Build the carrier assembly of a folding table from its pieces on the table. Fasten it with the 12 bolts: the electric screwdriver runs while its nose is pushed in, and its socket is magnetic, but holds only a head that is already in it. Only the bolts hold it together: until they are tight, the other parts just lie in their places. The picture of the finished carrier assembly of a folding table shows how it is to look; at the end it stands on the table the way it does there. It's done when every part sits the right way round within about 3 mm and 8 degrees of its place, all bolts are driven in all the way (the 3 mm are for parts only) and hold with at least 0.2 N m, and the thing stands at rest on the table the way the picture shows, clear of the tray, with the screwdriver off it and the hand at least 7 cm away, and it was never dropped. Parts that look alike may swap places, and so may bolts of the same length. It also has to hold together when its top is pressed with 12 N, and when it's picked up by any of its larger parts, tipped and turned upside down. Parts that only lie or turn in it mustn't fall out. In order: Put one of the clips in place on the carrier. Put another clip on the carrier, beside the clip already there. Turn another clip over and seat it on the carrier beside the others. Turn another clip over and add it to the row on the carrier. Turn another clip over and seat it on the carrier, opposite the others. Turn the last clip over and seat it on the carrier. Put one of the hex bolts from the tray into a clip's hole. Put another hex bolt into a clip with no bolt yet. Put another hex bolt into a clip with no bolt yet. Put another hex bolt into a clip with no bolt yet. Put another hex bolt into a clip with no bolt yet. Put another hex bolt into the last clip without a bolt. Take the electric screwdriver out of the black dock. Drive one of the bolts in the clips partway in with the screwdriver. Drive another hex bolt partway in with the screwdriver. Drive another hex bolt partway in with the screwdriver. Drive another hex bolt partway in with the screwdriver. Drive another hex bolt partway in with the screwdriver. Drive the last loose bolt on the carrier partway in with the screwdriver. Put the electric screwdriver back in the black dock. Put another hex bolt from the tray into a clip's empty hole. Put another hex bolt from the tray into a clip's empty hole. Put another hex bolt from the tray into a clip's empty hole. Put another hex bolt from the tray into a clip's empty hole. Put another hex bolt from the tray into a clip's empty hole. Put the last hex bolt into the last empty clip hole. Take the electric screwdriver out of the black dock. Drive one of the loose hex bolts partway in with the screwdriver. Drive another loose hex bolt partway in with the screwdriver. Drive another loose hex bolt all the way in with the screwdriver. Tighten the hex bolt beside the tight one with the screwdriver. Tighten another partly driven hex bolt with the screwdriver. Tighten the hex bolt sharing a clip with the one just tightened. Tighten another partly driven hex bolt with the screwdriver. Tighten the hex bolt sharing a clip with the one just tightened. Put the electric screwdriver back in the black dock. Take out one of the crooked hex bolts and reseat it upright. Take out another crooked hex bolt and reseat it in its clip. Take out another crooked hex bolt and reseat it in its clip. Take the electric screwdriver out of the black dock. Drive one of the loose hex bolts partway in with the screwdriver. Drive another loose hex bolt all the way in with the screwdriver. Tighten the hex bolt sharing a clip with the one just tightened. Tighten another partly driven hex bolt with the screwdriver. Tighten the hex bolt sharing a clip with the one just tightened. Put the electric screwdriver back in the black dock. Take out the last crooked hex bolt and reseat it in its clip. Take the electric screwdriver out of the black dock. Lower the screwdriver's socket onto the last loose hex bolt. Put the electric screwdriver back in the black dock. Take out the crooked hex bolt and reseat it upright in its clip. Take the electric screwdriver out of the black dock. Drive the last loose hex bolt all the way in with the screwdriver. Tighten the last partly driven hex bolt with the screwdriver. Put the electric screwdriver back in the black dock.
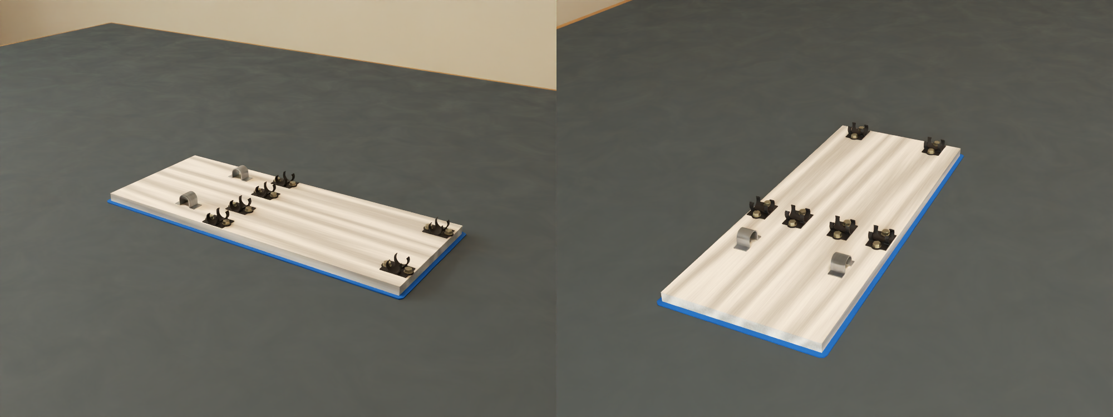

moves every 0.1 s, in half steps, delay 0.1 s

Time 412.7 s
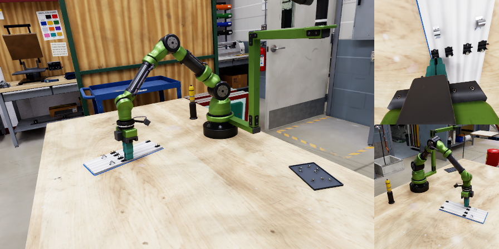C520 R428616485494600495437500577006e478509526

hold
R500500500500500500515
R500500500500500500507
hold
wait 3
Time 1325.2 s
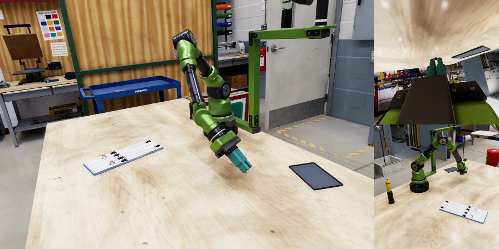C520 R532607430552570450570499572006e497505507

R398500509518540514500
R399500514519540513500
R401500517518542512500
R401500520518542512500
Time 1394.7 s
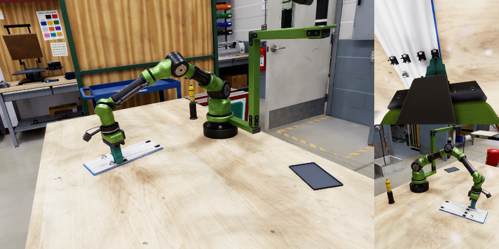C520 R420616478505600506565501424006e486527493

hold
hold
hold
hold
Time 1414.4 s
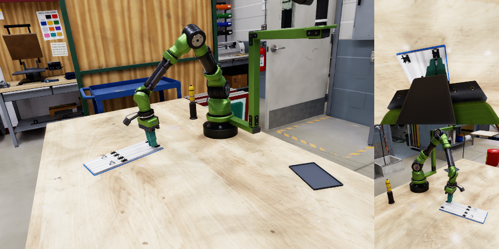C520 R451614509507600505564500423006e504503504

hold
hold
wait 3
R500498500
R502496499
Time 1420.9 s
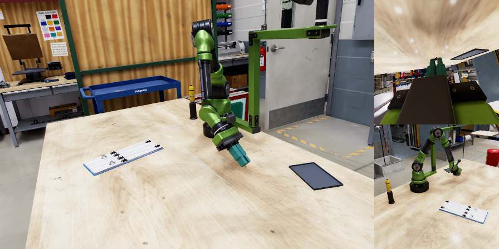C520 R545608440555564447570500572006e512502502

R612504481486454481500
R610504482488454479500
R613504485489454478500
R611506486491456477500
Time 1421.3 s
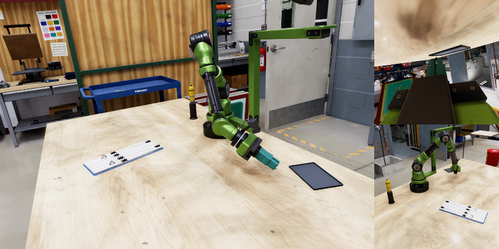C520 R569609436579549464542500591006e510514489

R608508489494458477500
R590510492497466482500
R567510494498474487500
R538512495498486494500
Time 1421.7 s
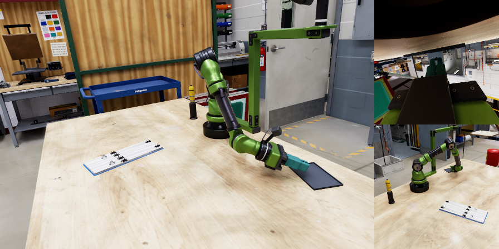C520 R591611434592536487514500599006e515528478

R515512497499494498500
R504512499
R502512499
R499508498
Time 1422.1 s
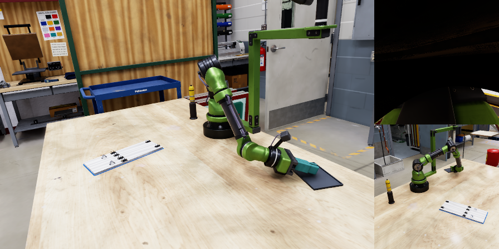C520 R594614433594534491509500600006e516531476

R499504498
hold
hold
hold
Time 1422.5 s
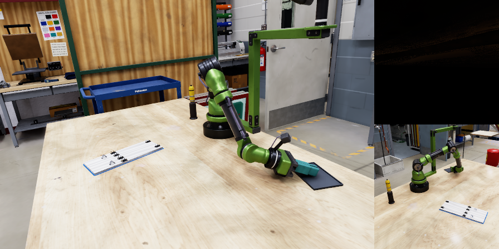C520 R594614433594534491510500600006e516531476

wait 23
R500500500502500499514
R500500500502500499507
R500500500500500500500
hold
hold
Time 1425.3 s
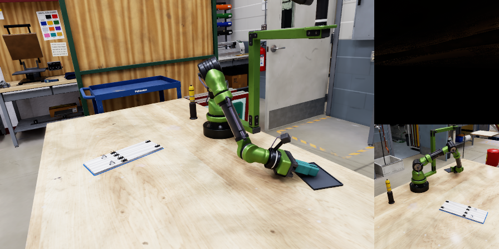C520 R594614433594534491510500600013e516531475

hold
hold
R500496500
R500492500
R498490501501500504500
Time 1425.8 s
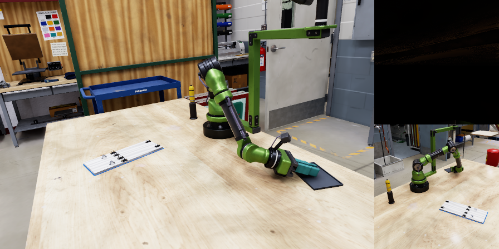C520 R594614433594534491510500600013e516531476

R493488500501500514500
R484492502503500532500e527446527
R475498503506498553500e538430539
R471502504507498564500e549430544
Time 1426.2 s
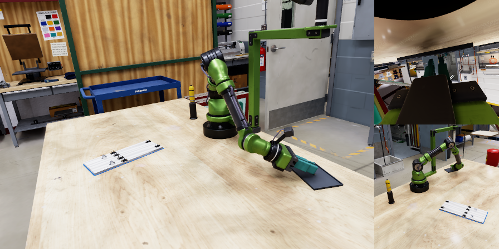C520 R591612434584554493509499600013e521520481

R470504502505500565500e559440544
R476502500503502552500e551460532
R484500499502502530500
R493500500502502513500
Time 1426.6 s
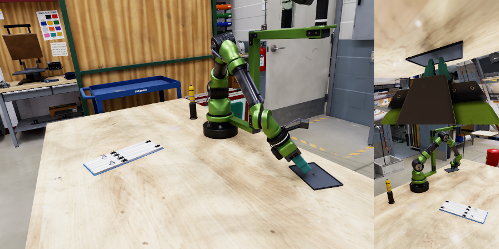C520 R586612434560580494509500600013e529512487

R498500501501500504500
hold
hold
hold
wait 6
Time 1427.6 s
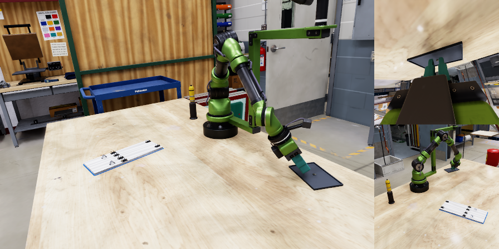C520 R586612434557582494509500600013e532511488

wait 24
R500500497500498500500
R500500497500494500500
R501502494500484500500
R501504492500476500500
R500504490500474500500
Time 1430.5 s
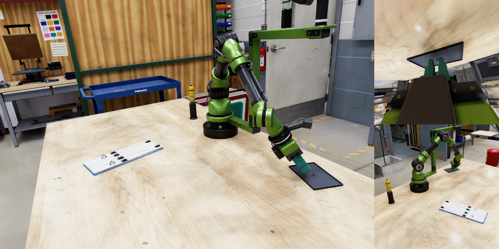C520 R586613433557582499501500600013e532513486

R500502490500476500500
R500502493500484500500
R499502496500492500500
R502500499500496500500
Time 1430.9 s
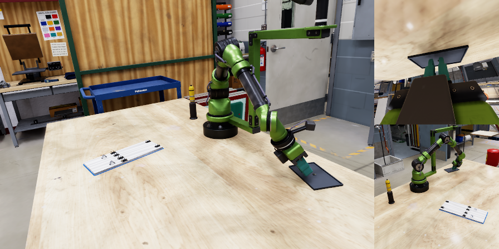C520 R586613431557582507487500599013e532517483

hold
R500500500
hold
Re492502499
hold
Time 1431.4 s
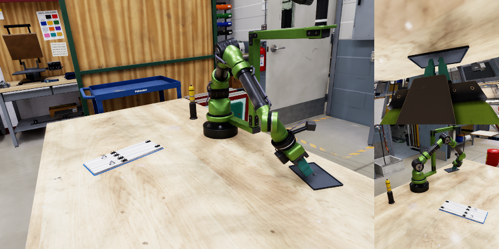C520 R586613431557582508486500599013e531517483

hold
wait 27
R500500500502500499500
R503500500501500494500
R507500503501500487500
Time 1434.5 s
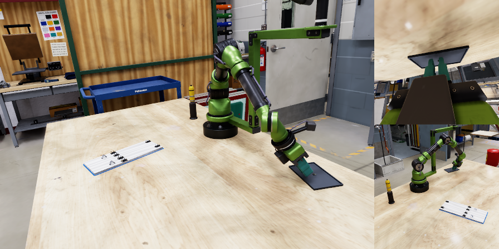C520 R586613431557581509486500599013e530518482

R510498503503500480500
R512498503504500475500
R515498504505500469500
R516498505504500465500
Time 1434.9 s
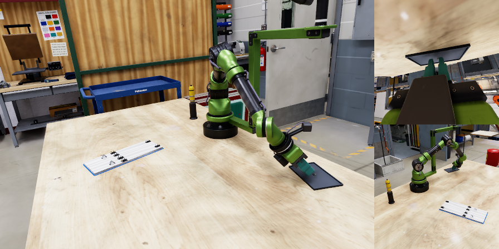C520 R588613432569571510486500599013e523522479

R515496504504500465500
R515496504505498466500
R515498504505498466500
R515500504504500468500
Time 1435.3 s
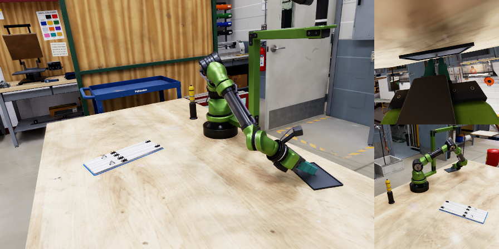C520 R592612432585551513485500599013e514532475

R512500503504500472500
R508498501503500480500
R504502502502500489500
R503504500501500494500
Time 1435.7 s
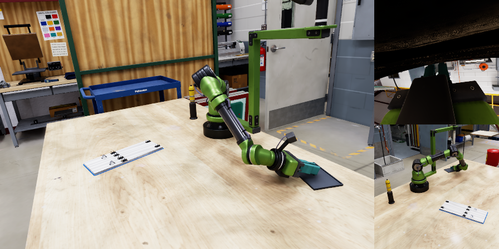C520 R594612433593535514485500599013e510540473

R500508500
R500510500
R500510500
R500506500
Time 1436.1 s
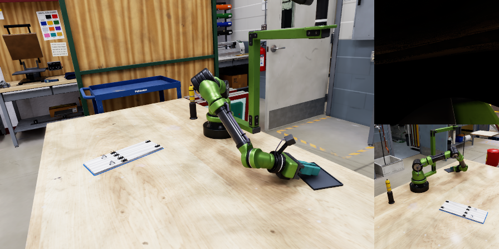C520 R594614433593533514485500599013e510542473

hold
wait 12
R500500500500500500487
hold
hold
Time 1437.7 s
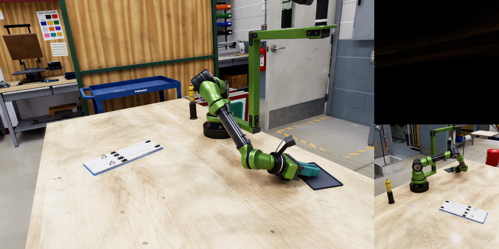C520 R594614433593534514485500599013e510542473

hold
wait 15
R500498500
R500492500
R498480501
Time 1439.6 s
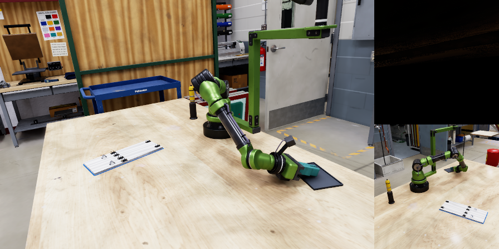C520 R594614433593534514485500599006e510541473

R496468501500502500500
R484466502500508503500
R465476506500516507500
R440488509499526513500e470438541
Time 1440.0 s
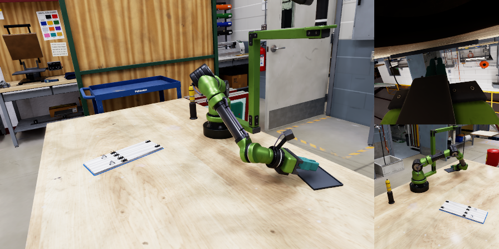C520 R592608434593535510489500599006e507533477

R414496511501536519500
R396498513502542523500
R390500515505546524500
R390502518505548524500
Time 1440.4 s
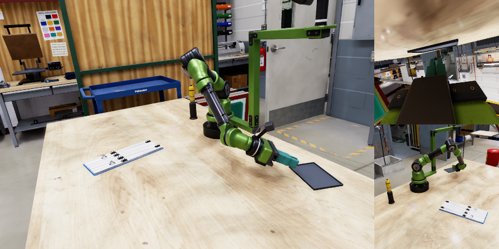C520 R572607436586548485517500599006e499518491

R390502518508548524500
R392500519512548523500
R394498520514550522500
R393500523514550519500
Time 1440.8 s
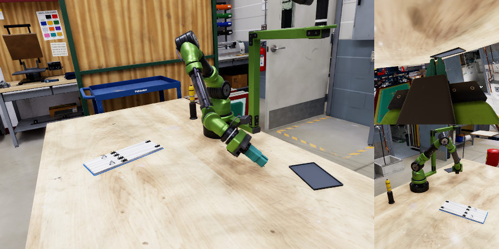C520 R549607440567564461551499586006e499504506

R396500526514548519500
R398500529518548519500
R402500531520550518500
R406500534521550515500
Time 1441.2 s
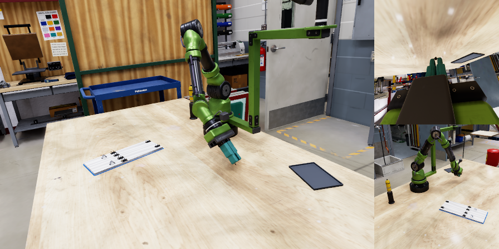C520 R526607446540577450579499562006e506496517

R409500538521548512500
R412500542523548511500
R414502545524550510500
R414502548525550507500
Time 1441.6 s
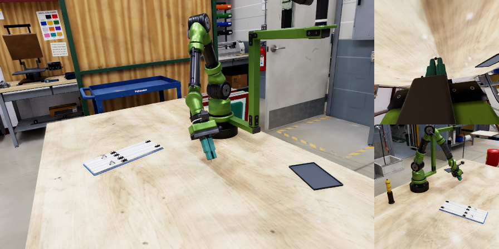C520 R507607455514587453596500529006e514492523

R416500551525550504500
R419500556526550501500
R423500561526550498500
R424500565528548497500
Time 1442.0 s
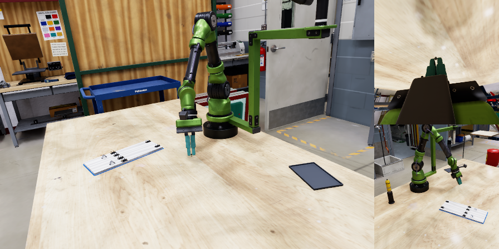C520 R489607466498594467600500493006e519491523

R425502567526548496500
R427504570525550494500
R431502575523550491500
R432502576522550489500
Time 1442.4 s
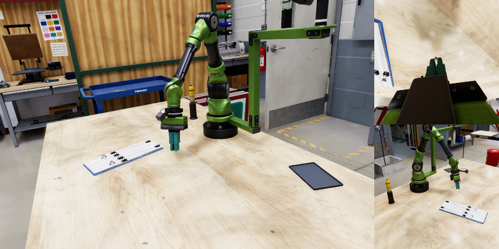C520 R473607481494599487590500457006e517492520

R435504577522548486500
R443504568519544486500
R453502558515536489500
R466506542510526493500
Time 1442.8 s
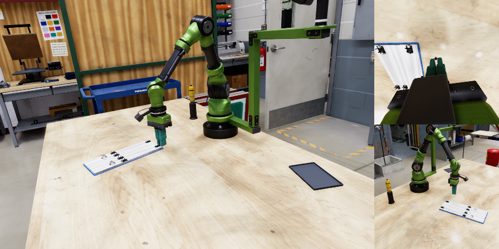C520 R460607496502600502571500429006e510496514

R482514523504514495500
R491516509502506499500
R497514502
R499510498500500500500
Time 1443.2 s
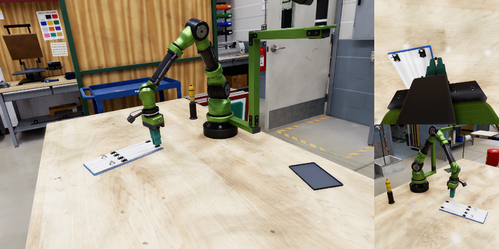C520 R457610501505600505564501423006e507498512

hold
hold
hold
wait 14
R498500504
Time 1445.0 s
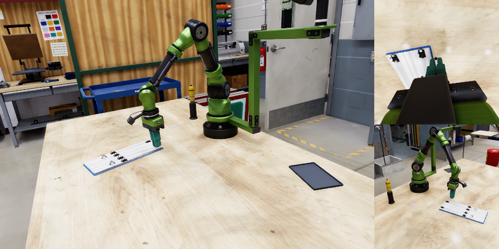C520 R457611501505600505564501423006e507498511

R493502507
R487502517500502500500
R480504524
R477504529
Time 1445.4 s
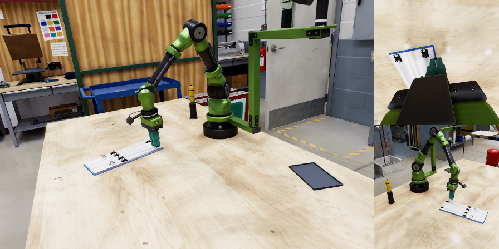C520 R454611504505600505563501422006e505499512

R478504528
R486504518
R493506507
R497510502
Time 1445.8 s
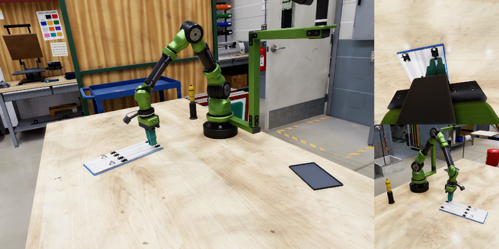C520 R451612508505600505563501422006e502500512

R500512500
R500510500
R500506500
hold
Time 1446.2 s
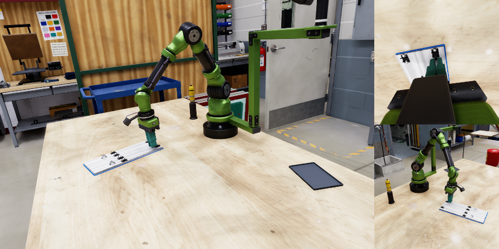C520 R451614508505600505563501422006e501501511

hold
hold
hold
Re505504489
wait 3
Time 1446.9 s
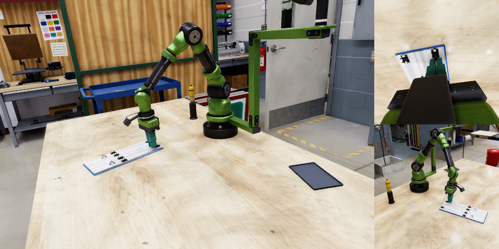C520 R451614508505600505563501422006e501501510

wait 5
R500500500500504500500
R500500500500506500500
R500502500
R500504500500502500500
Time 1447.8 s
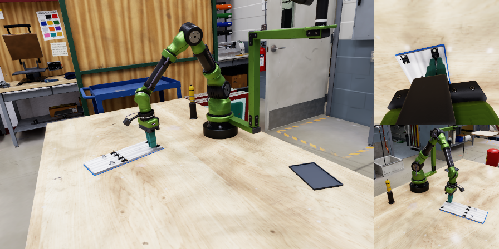C520 R451615508505600505561501421006e501501510

R500504500
R500504500
R500504500
hold
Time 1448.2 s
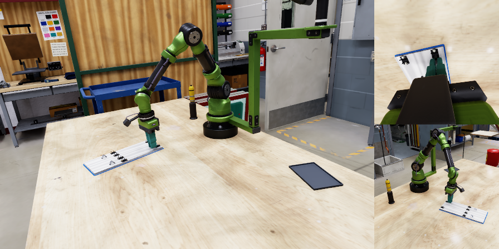C520 R451615508505600505561501420006e501502509

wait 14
R500502500
R500504500
R500504500
R500504500
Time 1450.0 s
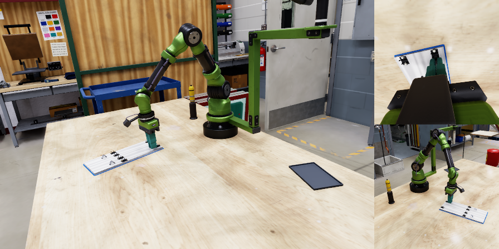C520 R451616508505600505561501420006e501502509

hold
hold
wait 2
Re505506486
hold
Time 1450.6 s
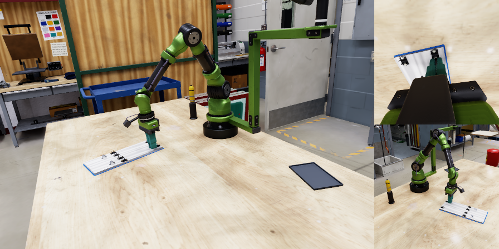C520 R451616508506600505561501420006e501502508

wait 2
R500502500
hold
R500500500500500500515
R500500500500500500507
hold
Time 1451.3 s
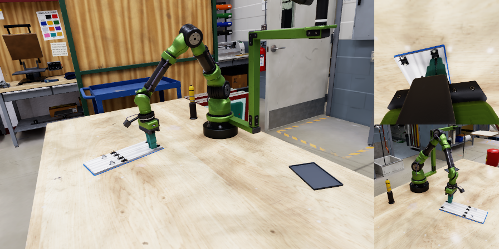C520 R451616508506600505561501420013e501503507

hold
hold
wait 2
R500498500
R500494500
